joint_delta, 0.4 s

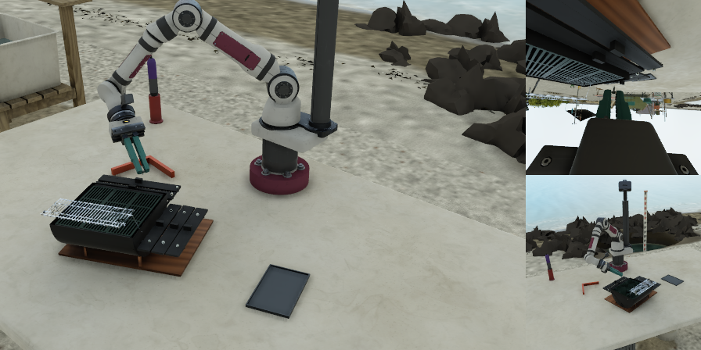R joints 46 47 93 23 96 9, 385 -125 151, 31 79 -53, -93 38 2, 7. Camera 1178 902 839, -68 -55 -49, -64 77 1

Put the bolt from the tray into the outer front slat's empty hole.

R626567471652520468501
